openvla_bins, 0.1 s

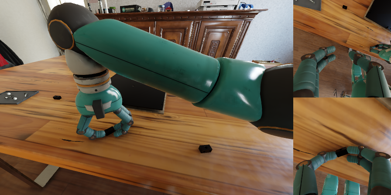R -100 101 286, 0 84 55, 95 -18 27, 20, tips 0 -20 130, 12 18 131, -12 18 131. L -352 -110 175, 0 84 54, 99 -8 12, 32, tips 0 25 145, 12 -24 146, -12 -24 147. Base. Camera 1000, 0 -84 -54

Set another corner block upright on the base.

128 128 128 128 128 128 40 128 130 128 128 126 128 128 126 128 128 128 128 128 128 128 64 128 128 128 128 128 128 128 128 128 128 128 128
